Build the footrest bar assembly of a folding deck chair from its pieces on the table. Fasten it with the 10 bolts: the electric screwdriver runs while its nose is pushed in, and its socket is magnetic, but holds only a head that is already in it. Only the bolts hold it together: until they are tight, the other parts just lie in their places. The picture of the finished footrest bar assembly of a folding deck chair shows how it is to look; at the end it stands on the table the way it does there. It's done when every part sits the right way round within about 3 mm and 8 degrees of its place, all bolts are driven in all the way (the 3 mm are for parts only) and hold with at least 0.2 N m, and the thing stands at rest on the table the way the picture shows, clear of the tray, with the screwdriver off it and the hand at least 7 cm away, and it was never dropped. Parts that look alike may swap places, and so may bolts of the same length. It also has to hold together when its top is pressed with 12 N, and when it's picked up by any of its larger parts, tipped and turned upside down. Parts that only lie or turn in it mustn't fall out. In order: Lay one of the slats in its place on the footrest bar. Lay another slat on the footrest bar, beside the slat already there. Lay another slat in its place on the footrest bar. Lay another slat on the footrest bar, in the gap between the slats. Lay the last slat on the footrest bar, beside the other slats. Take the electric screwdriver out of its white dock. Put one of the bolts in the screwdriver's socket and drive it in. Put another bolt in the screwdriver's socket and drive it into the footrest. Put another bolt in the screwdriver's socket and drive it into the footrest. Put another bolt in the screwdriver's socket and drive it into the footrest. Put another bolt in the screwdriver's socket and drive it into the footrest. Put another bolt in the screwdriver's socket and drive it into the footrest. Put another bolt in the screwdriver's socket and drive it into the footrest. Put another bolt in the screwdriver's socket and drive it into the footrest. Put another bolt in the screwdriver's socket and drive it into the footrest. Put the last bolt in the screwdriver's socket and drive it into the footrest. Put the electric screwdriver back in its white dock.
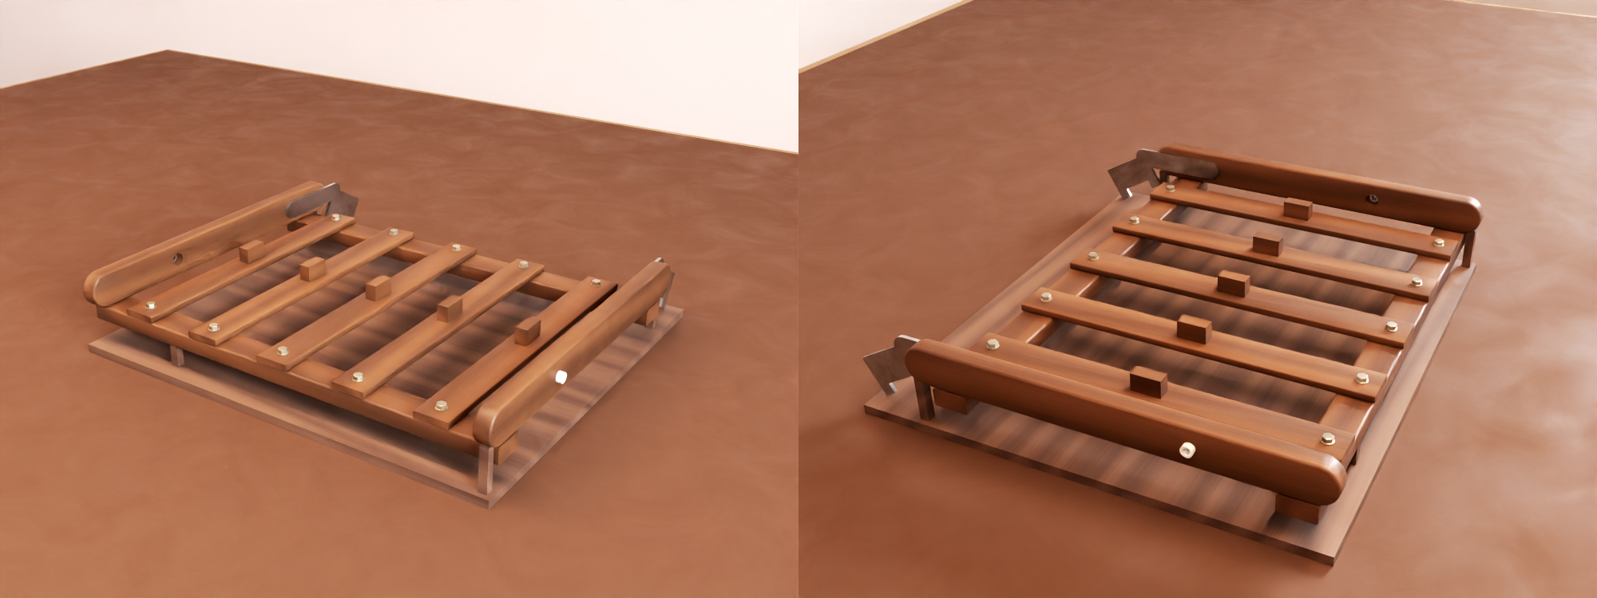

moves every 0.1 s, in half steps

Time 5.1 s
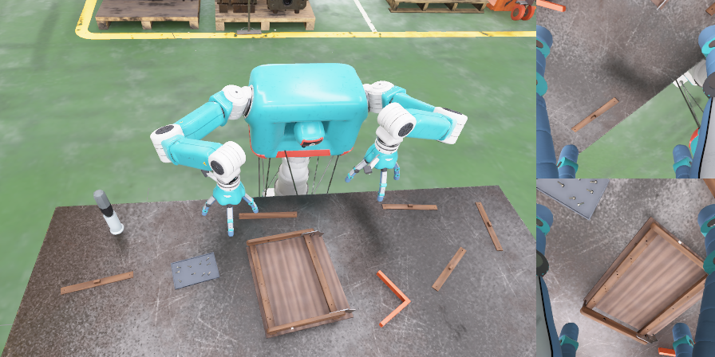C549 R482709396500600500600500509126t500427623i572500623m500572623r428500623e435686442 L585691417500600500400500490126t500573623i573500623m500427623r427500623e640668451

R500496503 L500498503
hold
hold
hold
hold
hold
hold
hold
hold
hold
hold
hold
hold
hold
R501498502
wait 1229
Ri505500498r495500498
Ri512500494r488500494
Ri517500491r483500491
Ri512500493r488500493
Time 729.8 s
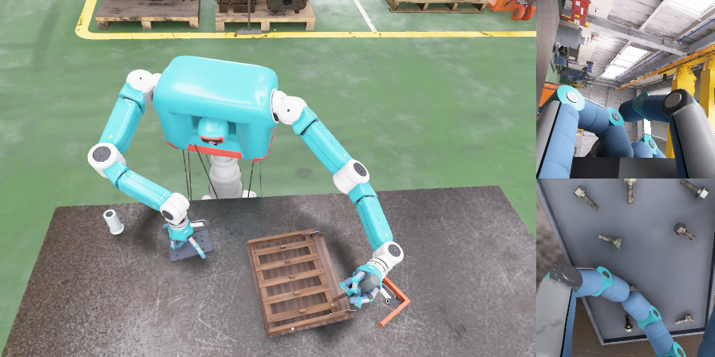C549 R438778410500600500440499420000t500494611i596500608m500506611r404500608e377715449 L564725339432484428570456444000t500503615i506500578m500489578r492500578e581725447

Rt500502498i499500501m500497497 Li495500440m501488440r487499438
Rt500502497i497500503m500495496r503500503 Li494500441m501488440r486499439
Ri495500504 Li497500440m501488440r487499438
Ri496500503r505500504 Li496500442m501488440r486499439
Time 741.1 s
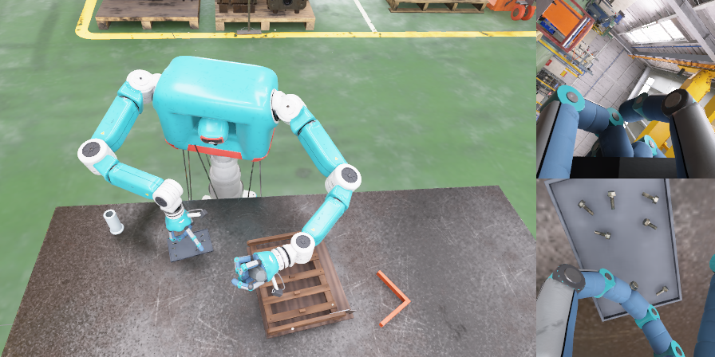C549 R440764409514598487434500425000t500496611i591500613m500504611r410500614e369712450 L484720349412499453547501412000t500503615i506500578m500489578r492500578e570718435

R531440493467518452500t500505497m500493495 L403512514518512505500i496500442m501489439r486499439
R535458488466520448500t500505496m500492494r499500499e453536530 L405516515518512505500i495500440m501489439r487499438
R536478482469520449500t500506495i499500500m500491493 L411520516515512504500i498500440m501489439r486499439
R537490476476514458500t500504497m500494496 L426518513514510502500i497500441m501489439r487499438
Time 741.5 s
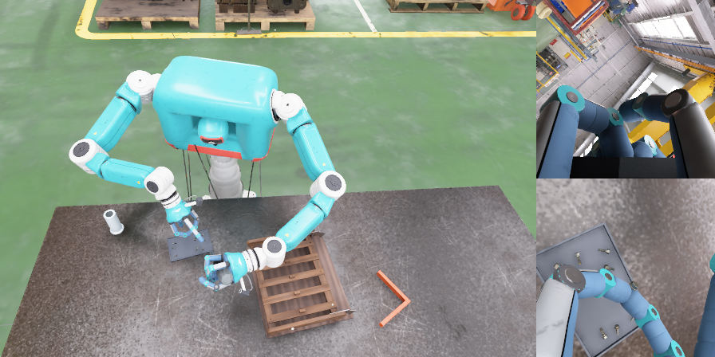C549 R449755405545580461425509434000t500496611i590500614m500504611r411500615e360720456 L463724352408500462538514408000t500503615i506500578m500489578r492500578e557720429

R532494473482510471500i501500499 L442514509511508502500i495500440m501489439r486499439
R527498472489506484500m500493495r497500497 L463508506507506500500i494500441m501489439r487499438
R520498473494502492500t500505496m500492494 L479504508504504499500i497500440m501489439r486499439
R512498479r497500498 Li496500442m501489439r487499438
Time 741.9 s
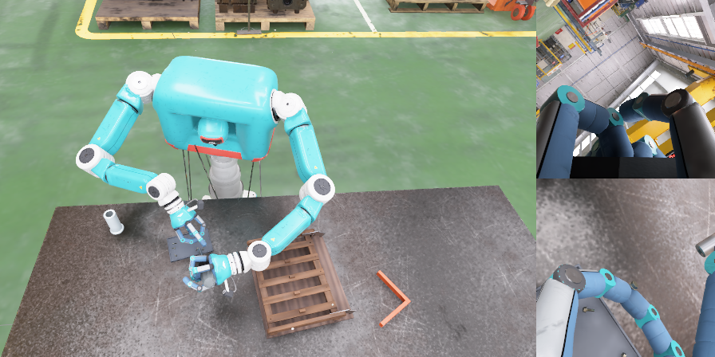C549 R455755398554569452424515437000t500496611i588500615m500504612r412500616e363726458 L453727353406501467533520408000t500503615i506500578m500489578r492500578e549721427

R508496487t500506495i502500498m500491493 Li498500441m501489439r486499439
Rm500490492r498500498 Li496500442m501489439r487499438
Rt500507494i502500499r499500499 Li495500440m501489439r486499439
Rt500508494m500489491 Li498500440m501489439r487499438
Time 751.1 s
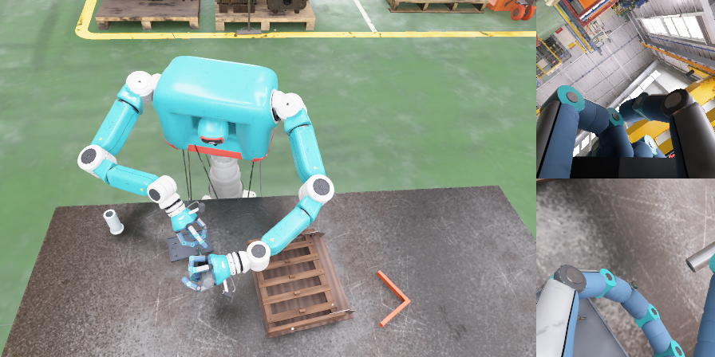C549 R456755396554569452424515436000t500496612i591500613m500504612r409500612e364726457 L453727353406501467533520408000t500503615i506500578m500489578r492500578e549721427

Li495500440m501489439r486499439
Li498500440m501488440r487499438
Li497500441m501488440r486499439
Li495500440m501489439r487499438
Li494500441m501489439r486499439
Li497500440m501488440r487499438
Li496500442m501488440r486499439
Li498500441m501489439r487499438
Li496500442m501489439r486499439
Li495500440m501488440r487499438
Li498500440m501489439r486499439
Li497500441m501489439r487499438
Li495500440m501488440r486499439
Li494500441m501489439r487499438
Li497500440m501489439r486499439
Li496500442m501488440r487499438
Li498500441m501488440r486499439
Li496500442m501488440r487499438
Li495500440m501489439r486499439
Li498500440m501489439r487499438
Li497500441m501488440r486499439
Li495500440m501488440r487499438
Li494500441m501489439r486499439
Li497500440m501489439r487499438
Li496500442m501488440r486499439
Li498500441m501488440r487499438
Li496500442m501488440r486499439
Li495500440m501489439r487499438
Li498500440m501489439r486499439
Li497500441m501488440r487499438
Li495500440m501488440r486499439
Li494500441m501489439r487499438
Li497500440m501489439r486499439
Li496500442m501488440r487499438
Li498500441m501488440r486499439
Li496500442m501489439r487499438
Li495500440m501489439r486499439
Li498500440m501488440r487499438
Li497500441m501489439r486499439
Li495500440m501489439r487499438
Li494500441m501489439r486499439
Li497500440m501488440r487499438
Li496500442m501488440r486499439
Li498500441m501488440r487499438
Li496500442m501489439r486499439
Li495500440m501489439r487499438
Li498500440m501488440r486499439
Li497500441m501489439r487499438
Li495500440m501489439r486499439
Li494500441m501489439r487499438
Li497500440m501488440r486499439
Li496500442m501488440r487499438
Li498500441m501489439r486499439
Li496500442m501489439r487499438
Li495500440m501488440r486499439
Li498500440m501489439r487499438
Li497500441m501489439r486499439
Li495500440m501488440r487499438
Li494500441m501489439r486499439
R501490494498502501500 Li497500440m501489439r487499438
R499484484498504504500 Li496500442m501488440r486499439
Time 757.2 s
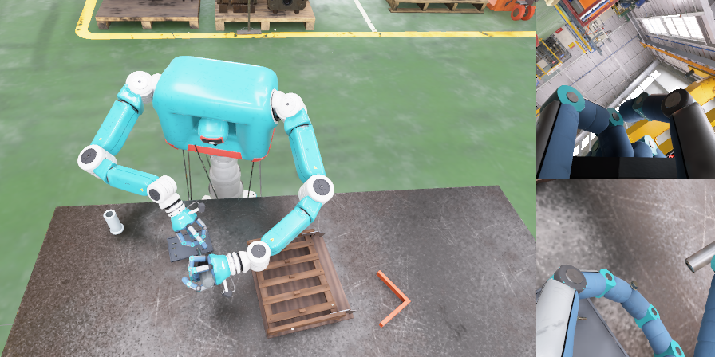C549 R456754395554569451424514437000t500496612i592500613m500504612r409500612e364725456 L453727353406501467533520408000t500503615i506500578m500489578r492500578e549721427

R498480480497504507500 Li498500441m501488440r487499438
R496478481497504507500 Li496500442m501489439r486499439
R500482483499504506500 Li495500440m501489439r487499438
R504486485m500494496 Li498500440m501488440r486499439
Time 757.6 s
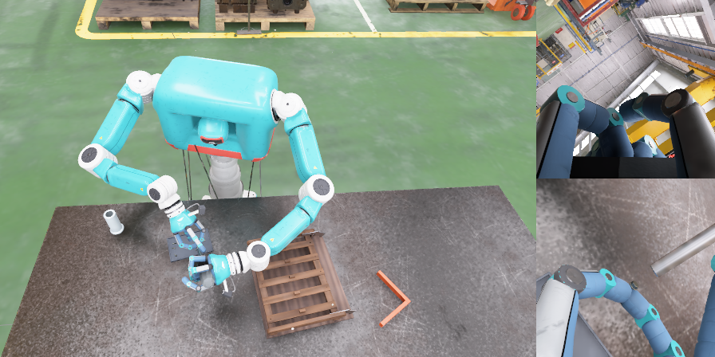C549 R455751391549571449421510439000t500496612i592500613m500504612r409500612e367722454 L453727353406501467533520408000t500503615i506500578m500489578r492500578e549721427

R504488488m500493495r501500501 Li497500441m501489439r487499438
R503490490t500505496i501500499r502500502 Li495500440m501489439r486499439
R501490494m500492494r503500502 Li494500441m501489439r487499438
R502492499t500504497m500495496r502500501 Li497500440m501488440r486499439
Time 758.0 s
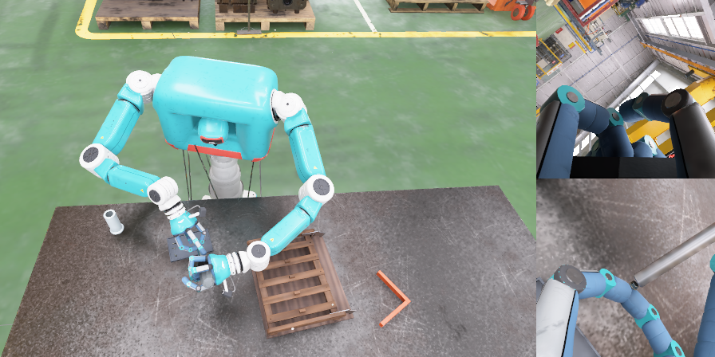C549 R456749388548571449421510439000t500496612i591500613m500504612r410500614e369720453 L453727353406501467533520408000t500503615i506500578m500489578r492500578e549721427

R502496499r500500499e500494497 Li496500442m501488440r487499438
R502498496m500493495r499500499 Li498500441m501489439r486499439
R500500497r499500500 Li496500442m501489439r487499438
R500500500 Li495500440m501488440r486499439
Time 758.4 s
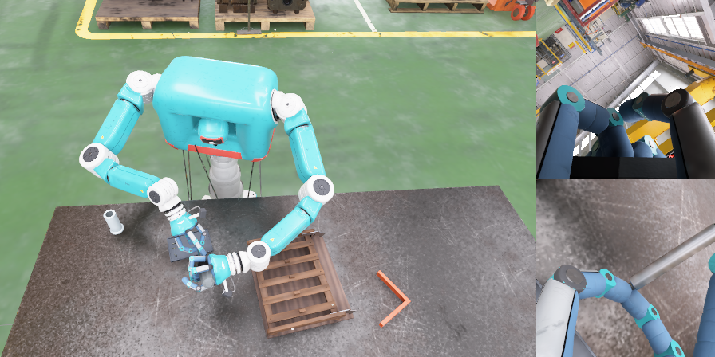C549 R456749387549571449421510439000t500496612i590500614m500504612r410500613e369719452 L453727353406501467533520408000t500503615i506500578m500489578r492500578e549721427

R500498500503500500500r501500501 Li498500440m501489439r487499438
R501494502507500503500 Li497500441m501489439r486499439
R502492503510500503500 Li495500440m501488440r487499438
R502492503510502503500 Li494500441m501489439r486499439
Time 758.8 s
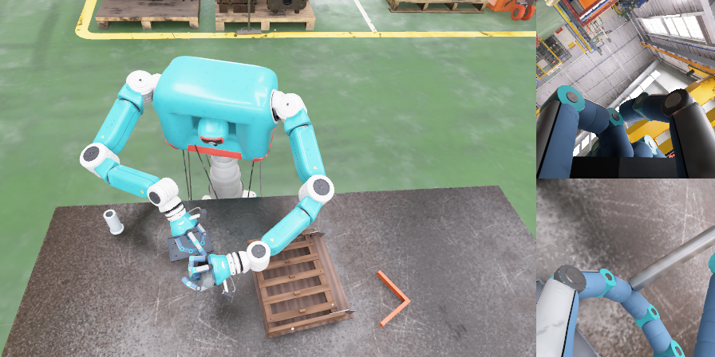C549 R456749387548574452421512440000t500496612i590500614m500504612r411500614e370718452 L453727353406501467533520408000t500503615i506500578m500489578r492500578e549722427

R501494502507502503500 Li497500440m501489439r487499438
Li496500442m501488440r486499439
Li498500441m501489439r487499438
Li496500442m501489439r486499439
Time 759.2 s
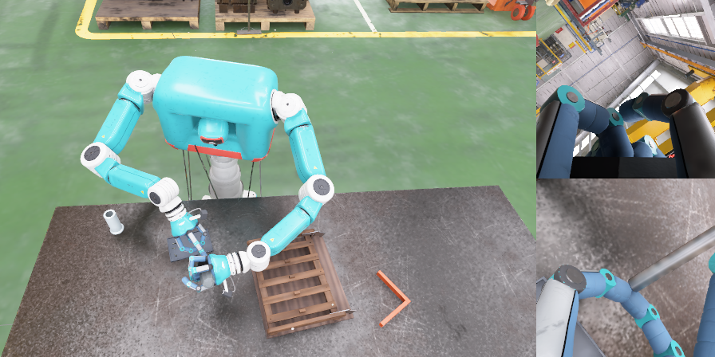C549 R456749387546576454420513441000t500496612i590500614m500504612r411500614e371717451 L453727353406501467533520408000t500503615i506500578m500489578r492500578e549721427

Li495500440m501488440r487499438
Li498500440m501489439r486499439
Li497500441m501489439r487499438
Li495500440m501488440r486499439
Li494500441m501489439r487499438
Li497500440m501489439r486499439
Li496500442m501488440r487499438
Li498500441m501488440r486499439
Li496500442m501489439r487499438
Li495500440m501489439r486499439
Li498500440m501488440r487499438
Li497500441m501489439r486499439
Li495500440m501489439r487499438
Li494500441m501488440r486499439
Li497500440m501489439r487499438
Li496500442m501489439r486499439
Li498500441m501489439r487499438
Li496500442m501488440r486499439
Li495500440m501489439r487499438
Li498500440m501489439r486499439
Li497500441m501488440r487499438
Li495500440m501489439r486499439
Li494500441m501489439r487499438
Li497500440m501488440r486499439
Li496500442m501489439r487499438
Li498500441m501489439r486499439
Li496500442m501489439r487499438
Li495500440m501488440r486499439
Li498500440m501489439r487499438
Li497500441m501489439r486499439
Li495500440m501488440r487499438
Li494500441m501489439r486499439
Li497500440m501489439r487499438
Li496500442m501488440r486499439
Li498500441m501489439r487499438
Ri501500499 Li496500442m501489439r486499439
Rr501500501 Li495500440m501488440r487499438
R500498503i499500500r503500502 Li498500440m501489439r486499439
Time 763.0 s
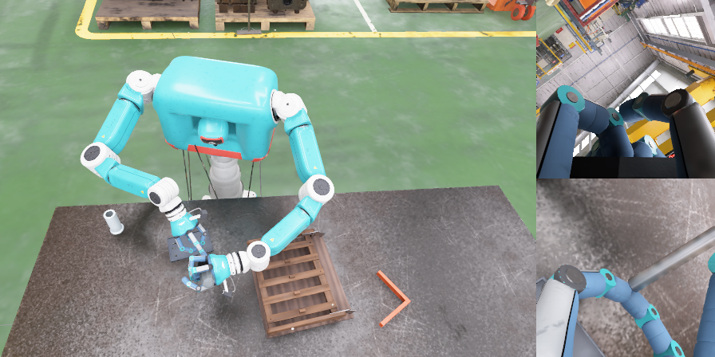C549 R456749387546576454421512441000t500496612i590500614m500504612r411500615e371717451 L453727353406501467533520408000t500503615i506500578m500489578r492500578e549721427

R498498504i499500501r505500503 Li497500441m501489439r487499438
Rm500494496 Li495500440m501488440r486499439
Rt500503498m500495497 Li494500441m501489439r487499438
Ri502500499m500496497r499500500 Li497500440m501489439r486499439
Ri502500498r498500499 Li496500442m501488440r487499438
R501498504i503500498m500497498r496500498 Li498500441m501488440r486499439
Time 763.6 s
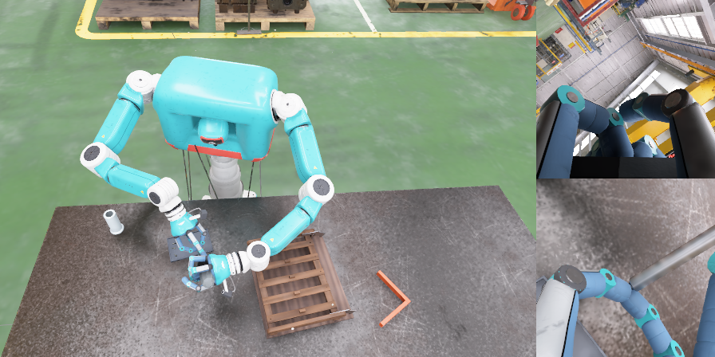C549 R456749387546576454421512441000t500496612i589500615m500504612r414500617e371717451 L453727353406501466533520408000t500503615i506500578m500489578r492500578e549722427

Rt500502498r497500497 Li496500442m501489439r487499438
R499498506i504500497r496500497 Li495500440m501489439r486499439
Ri504500497r496500496 Li498500440m501488440r487499438
R499498506 Li497500441m501489439r486499439
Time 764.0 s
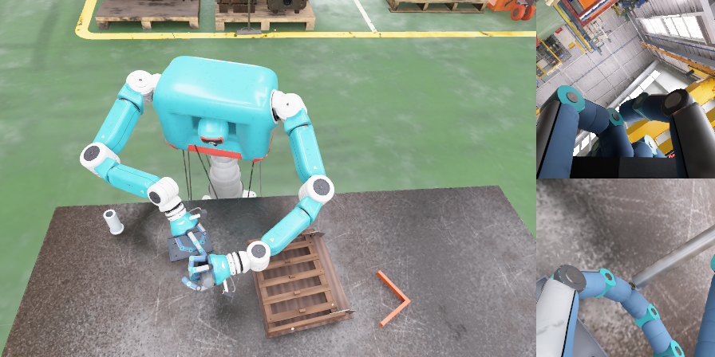C549 R456749388546576454420513441000t500496612i592500613m500504612r412500616e371717451 L453727353406501467533520408000t500503615i506500578m500489578r492500578e549722427

R500500507496500498500i502500498r494500495 Li495500440m501489439r487499438
R500502507490500497500m500498498 Li494500441m501488440r486499439
R497502507488498496500i501500499 Li497500440m501489439r487499438
R499498506489498498500 Li496500442m501489439r486499439
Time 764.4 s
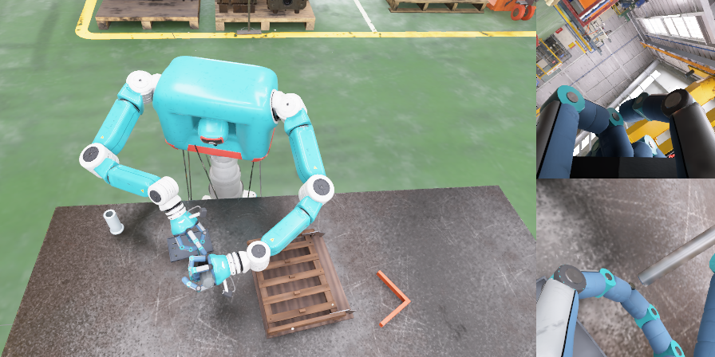C549 R456750389548572450421511440000t500496612i591500613m500504612r410500614e369720453 L453727353406501467533520408000t500503615i506500578m500489578r492500578e549722427

Rt500502499i503500497 Li498500441m501489439r487499438
R501498502r496500497 Li496500442m501488440r486499439
Li495500440m501489439r487499438
R500496503 Li498500440m501489439r486499439
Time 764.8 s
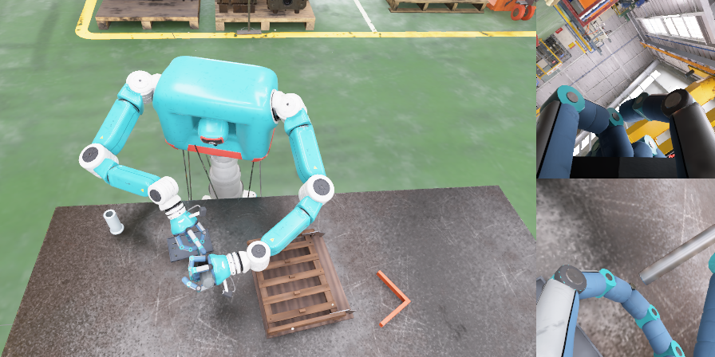C549 R456750389548571448421509439000t500496612i591500613m500504612r408500612e368721453 L453727353406501467533520408000t500503615i506500578m500489578r492500578e549722427

Li497500441m501488440r487499438
Li495500440m501489439r486499439
Li494500441m501489439r487499438
Li497500440m501488440r486499439
Li496500442m501489439r487499438
Li498500441m501489439r486499439
Li496500442m501489439r487499438
Li495500440m501488440r486499439
Li498500440m501489439r487499438
Li497500441m501489439r486499439
Li495500440m501488440r487499438
Li494500441m501489439r486499439
Li497500440m501489439r487499438
Li496500442m501488440r486499439
Li498500441m501489439r487499438
Li496500442m501489439r486499439
Li495500440m501488440r487499438
Li498500440m501489439r486499439
Li497500441m501489439r487499438
Li495500440m501488440r486499439
Li494500441m501489439r487499438
Li497500440m501489439r486499439
Li496500442m501488440r487499438
Li498500441m501488440r486499439
Li496500442m501489439r487499438
Li495500440m501489439r486499439
Li498500440m501488440r487499438
Li497500441m501489439r486499439
Li495500440m501489439r487499438
Li494500441m501488440r486499439
Li497500440m501489439r487499438
Li496500442m501489439r486499439
Li498500441m501488440r487499438
Li496500442m501489439r486499439
Li495500440m501489439r487499438
Li498500440m501488440r486499439
Li497500441m501489439r487499438
Li495500440m501489439r486499439
Li494500441m501488440r487499438
Li497500440m501489439r486499439
Li496500442m501489439r487499438
Li498500441m501488440r486499439
Li496500442m501489439r487499438
Li495500440m501489439r486499439
Li498500440m501488440r487499438
Li497500441m501489439r486499439
Li495500440m501489439r487499438
Li494500441m501488440r486499439
Li497500440m501489439r487499438
Li496500442m501489439r486499439
Li498500441m501488440r487499438
Li496500442m501489439r486499439
Li495500440m501489439r487499438
Li498500440m501488440r486499439
Li497500441m501489439r487499438
Li495500440m501489439r486499439
Li494500441m501488440r487499438
Li497500440m501489439r486499439
Li496500442m501489439r487499438
Li498500441m501488440r486499439
Li496500442m501489439r487499438
Li495500440m501489439r486499439
Li498500440m501488440r487499438
Li497500441m501489439r486499439
Li495500440m501489439r487499438
Li494500441m501488440r486499439
Li497500440m501489439r487499438
Li496500442m501489439r486499439
Li498500441m501488440r487499438
Li496500442m501489439r486499439
Li495500440m501489439r487499438
Li498500440m501488440r486499439
Li497500441m501489439r487499438
Li495500440m501489439r486499439
Li494500441m501488440r487499438
Li497500440m501489439r486499439
Li496500442m501489439r487499438
Li498500441m501488440r486499439
Li496500442m501489439r487499438
Li495500440m501489439r486499439
Li498500440m501488440r487499438
Li497500441m501489439r486499439
Li495500440m501489439r487499438
Li494500441m501488440r486499439
Li497500440m501489439r487499438
Li496500442m501489439r486499439
Li498500441m501488440r487499438
R501496502t500504497m500494496 Li496500442m501489439r486499439
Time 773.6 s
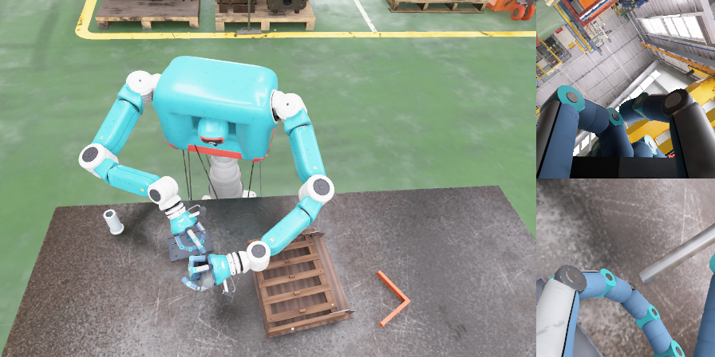C549 R456750389548571448421509439000t500496612i591500613m500504612r406500611e368720453 L453727353406501467533520408000t500503615i506500578m500489578r492500578e549722427

R503492498t500505496i502500498m500493495r501500500 Li495500440m501489439r487499438
R505490497r501500501 Li498500440m501488440r486499439
R505492497i501500499r501500501 Li497500441m501489439r487499438
R503494498r504500503 Li495500440m501489439r486499439
